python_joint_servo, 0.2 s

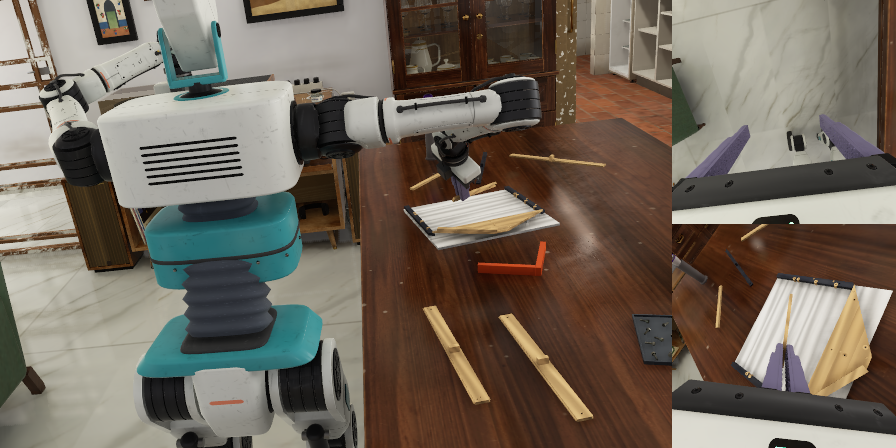R joints 59 97 -81 118 -129 42 103, 460 -497 86, 60 -14 -79, -72 -51 -46, 6. L joints 103 32 -84 80 -81 105 -130, 514 178 273, 0 0 -100, -2 -100 0, 128. Torso joints 321. Base. Camera -1098 -343 663, 92 10 -37, 6 -99 -13
right.servo_j([1.037, 1.688, -1.409, 2.055, -2.257, 0.732, 1.804])
right.gripper.move(0.006)
left.servo_j([1.803, 0.553, -1.458, 1.402, -1.409, 1.836, -2.274])
left.gripper.move(0.128)
torso.move(0.321)
base.move(0.000, 0.000, 0.000)

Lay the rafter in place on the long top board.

right.servo_j([1.095, 1.750, -1.488, 2.075, -2.264, 0.702, 1.819])
right.gripper.move(0.000)
left.servo_j([1.803, 0.498, -1.458, 1.357, -1.413, 1.833, -2.291])
torso.move(0.320)
base.move(0.000, 0.000, -0.053)
